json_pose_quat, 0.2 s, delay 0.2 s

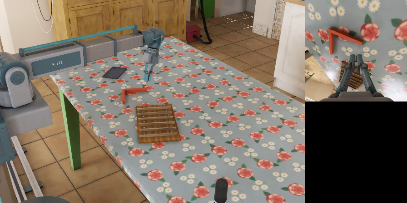R 717 84 87, -31 -11 -95, 95 -13 -29, 6. Base. Camera -124 -1386 914, 44 75 -50, 86 -52 -2
{"arm": {"position": [0.717, 0.084, 0.087], "rotation": [0.063, -0.736, -0.657, 0.151], "gripper": 0.006}, "base": [0.000, 0.000, 0.000]}

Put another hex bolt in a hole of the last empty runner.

{"arm": {"position": [0.711, -0.021, 0.087], "rotation": [-0.063, -0.778, -0.580, 0.233], "gripper": 0.004}}
